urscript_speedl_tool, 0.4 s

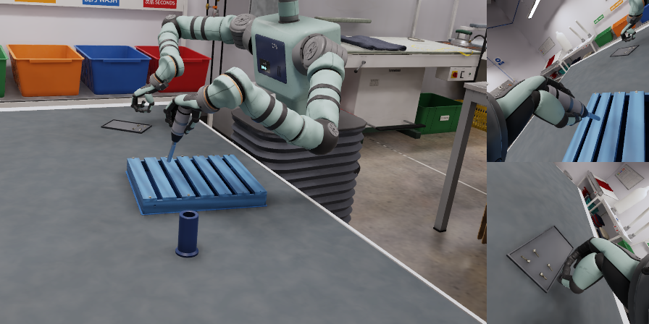R -313 521 1821, 0 100 0, -99 0 15, 0, tips 15 32 87, 17 41 88, 5 37 59. L -124 383 1262, -25 92 31, 88 35 -33, 26, tips 13 -19 104, 20 -57 105, 6 -58 105. Base. Camera 567, 3 35 94, 100 -9 0

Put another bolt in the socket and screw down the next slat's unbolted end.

speedl(in_tool([0.010, 0.005, 0.044, 0.00, 0.02, -0.02]), a=5) # right
rq_move(255) # right
set_thumb([-0.004, -0.019, 0.015]) # right
set_index([-0.009, 0.032, 0.019]) # right
set_middle([0.000, -0.003, 0.009]) # right
speedl(in_tool([0.000, 0.000, 0.000, 0.00, 0.00, 0.00]), a=5) # left
rq_move(220) # left
set_thumb([0.000, 0.000, 0.000]) # left
set_index([0.000, 0.000, 0.000]) # left
set_middle([0.000, 0.000, 0.000]) # left
set_base([0.000, 0.000, 0.000])
